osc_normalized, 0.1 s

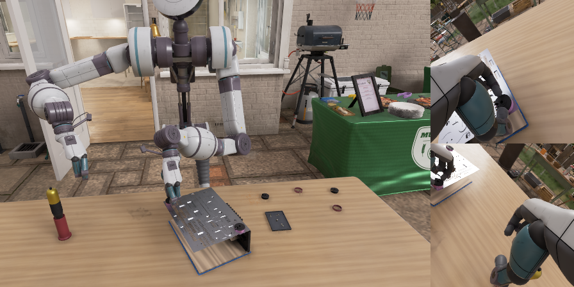R 519 -402 234, 0 0 -100, 91 42 0, 28, tips 24 24 133, 25 92 135, 9 55 93. L 557 -81 118, 4 -3 -100, -96 -26 -3, 14, tips 24 -33 133, 26 -80 135, 9 -54 87. Base. Camera 1485 -25 782, -90 12 -42, 13 99 -1

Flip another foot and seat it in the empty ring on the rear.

[0.000, 0.000, 0.000, 0.000, 0.000, 0.000, 0.52, 0.000, 0.000, 0.000, 0.000, 0.000, 0.000, 0.000, 0.000, 0.000, 0.000, 0.000, 0.000, 0.000, 0.000, 0.000, 0.74, 0.000, 0.000, 0.000, 0.000, 0.000, 0.000, 0.000, 0.000, 0.000, 0.000, 0.000, 0.000]
